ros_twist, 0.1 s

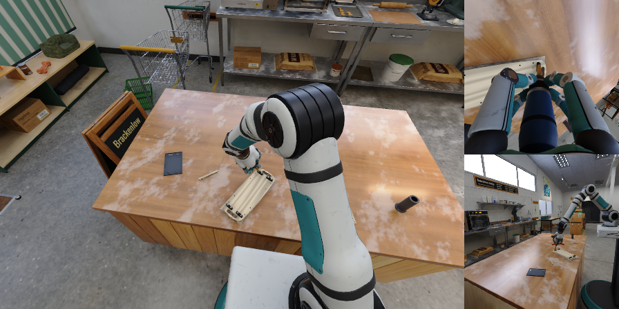R 574 185 143, 35 -31 -88, 1 -94 34, 27, tips 0 -27 146, 20 -8 146, 10 14 145, -13 15 146, -24 -9 146. Base. Camera 17 201 899, 61 9 -78, 15 -99 0

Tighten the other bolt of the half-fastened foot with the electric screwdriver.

twist: {linear: {x: 0.006, y: -0.013, z: 0.053}, angular: {x: 0.00, y: 0.00, z: 0.00}}
gripper: {position: 0.012}
thumb: {thumb_x: 0.000, thumb_y: 0.000, thumb_z: 0.000}
index: {index_x: 0.000, index_y: 0.000, index_z: 0.000}
middle: {middle_x: 0.000, middle_y: 0.000, middle_z: 0.000}
ring: {ring_x: 0.000, ring_y: 0.000, ring_z: 0.000}
little: {little_x: 0.000, little_y: 0.000, little_z: 0.000}
cmd_vel: {linear: {x: 0.000, y: 0.000}, angular: {z: 0.00}}
